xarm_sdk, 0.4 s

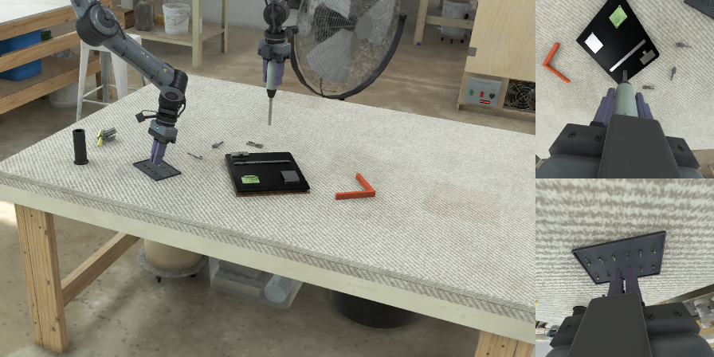R 268 -61 799, -1 -29 -96, 100 -2 0, 9. L 462 257 1071, 0 0 -100, -99 -17 0, 35. Base. Camera 1841 -1016 1663, -65 61 -45, 66 75 6
right.set_servo_cartesian([268.4, -61.0, 798.5, -179.9, 17.1, 88.7])
right.set_gripper_position(79)
left.set_servo_cartesian([462.2, 257.2, 1070.5, -179.8, -0.2, -80.5])
left.set_gripper_position(319)
base.move(0.0, 0.0, 0.0)

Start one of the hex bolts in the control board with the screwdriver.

right.set_servo_cartesian([254.4, -48.3, 783.3, -180.0, 17.1, 88.7])
right.set_gripper_position(84)
left.set_servo_cartesian([462.4, 257.2, 1071.5, -179.9, -0.3, -80.5])
left.set_gripper_position(4)
